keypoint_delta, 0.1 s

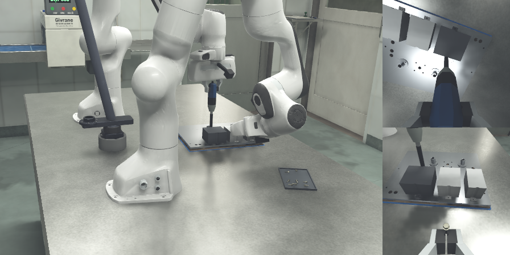R 224 490 1436, -33 45 83, 93 0 37, 2. L 91 386 1598, 2 100 -6, -81 -2 -59, 30. Camera 591, 1 32 95, 100 -3 0

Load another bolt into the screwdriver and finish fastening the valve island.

R500500500504500502496500498 L499504500525501518476499483
